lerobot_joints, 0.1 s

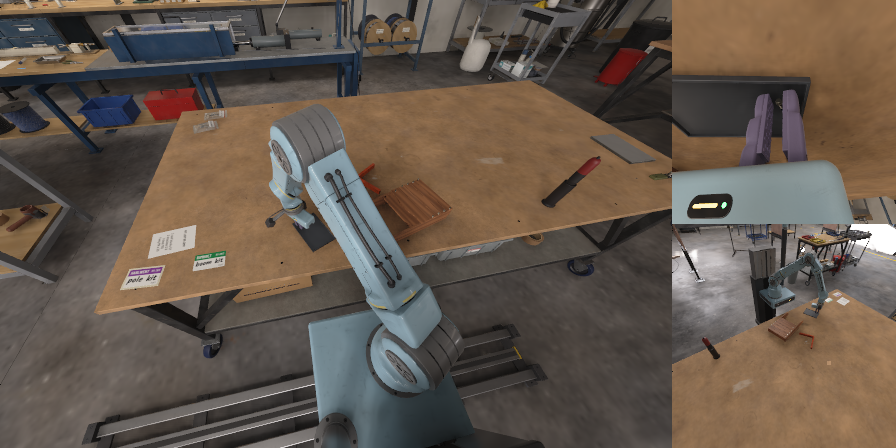R joints -30 45 -7 103 -8 36 66, 536 207 19, 4 -6 -100, 79 62 -1, 11. Torso joints 455. Base. Camera 13 170 674, 60 -12 -79, -20 -98 0
{"j1.pos": -29.7, "j2.pos": 45.2, "j3.pos": -6.7, "j4.pos": 103.3, "j5.pos": -7.8, "j6.pos": 36.1, "j7.pos": 66.1, "grip.pos": 15, "t1.pos": 454.7, "forward.pos": 0.0, "left.pos": 0.0, "turn_left.pos": 0.0}

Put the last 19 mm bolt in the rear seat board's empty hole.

{"j1.pos": -29.7, "j2.pos": 45.5, "j3.pos": -6.6, "j4.pos": 103.5, "j5.pos": -7.6, "j6.pos": 35.6, "j7.pos": 66.3, "grip.pos": 15, "t1.pos": 454.7, "forward.pos": 0.0, "left.pos": 0.0, "turn_left.pos": 0.0}
